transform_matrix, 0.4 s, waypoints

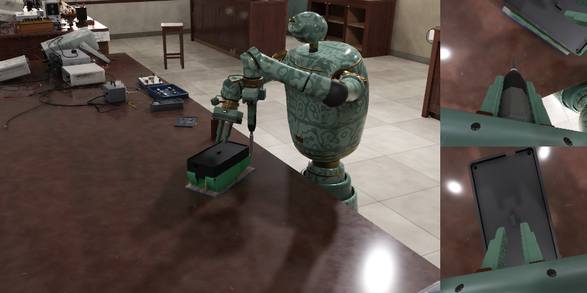R 591 106 165, 37 23 -90, 52 -85 0, 21. L 551 270 291, 0 0 -100, -65 -76 0, 29. Base. Camera 1333 1692 843, -39 -84 -37, -91 42 -1
right matrix: 0.772 0.519 0.366 0.591 0.467 -0.855 0.225 0.106 0.430 -0.003 -0.903 0.165; gripper: 0.021
left matrix: 0.764 -0.646 -0.004 0.551 -0.646 -0.764 -0.003 0.270 -0.001 0.004 -1.000 0.291; gripper: 0.029
base: 0.000 0.000 0.000

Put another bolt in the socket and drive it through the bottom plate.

right matrix: 0.772 0.519 0.368 0.591 0.468 -0.855 0.224 0.106 0.431 0.000 -0.903 0.165
left matrix: 0.764 -0.646 -0.004 0.551 -0.646 -0.764 -0.003 0.270 -0.001 0.004 -1.000 0.292; gripper: 0.019
base: 0.000 0.000 -0.027
